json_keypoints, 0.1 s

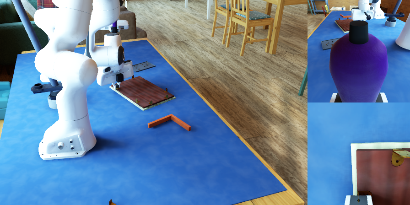R 299 44 33, 1 5 -100, 95 32 2, 0. L 425 694 140, -14 -95 -28, -99 14 4, 32. Camera 60 -1442 758, 25 84 -49, 96 -29 -2
{"right": {"points": [298.3, 38.2, 153.0, 289.5, 40.5, 33.0, 308.7, 47.0, 33.4]}, "left": {"points": [441.6, 808.0, 173.8, 399.0, 697.8, 140.6, 450.2, 690.7, 138.6]}}

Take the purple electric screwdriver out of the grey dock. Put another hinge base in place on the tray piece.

{"right": {"points": [299.8, 36.6, 152.8, 291.0, 39.1, 32.7, 309.9, 45.6, 33.1]}, "left": {"points": [441.6, 808.0, 173.8, 414.9, 695.5, 140.0, 434.7, 692.8, 139.3]}}
